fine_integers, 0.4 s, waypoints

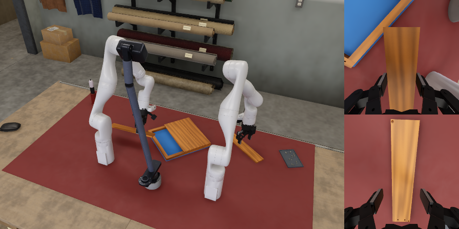R 485 -412 825, 0 1 -100, 81 -58 0, 77. L 278 210 867, -36 -1 -93, -93 -4 36, 59. Camera -997 -499 2074, 74 29 -60, 37 -93 1
48535,-41192,82479,-27926,-14318,-81,7656,27840,21025,86715,20566,-19780,-3826,5882

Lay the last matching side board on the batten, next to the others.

48588,-41584,80862,-28093,-13999,-72,7718,29601,11072,85920,17282,-24334,-1439,5444
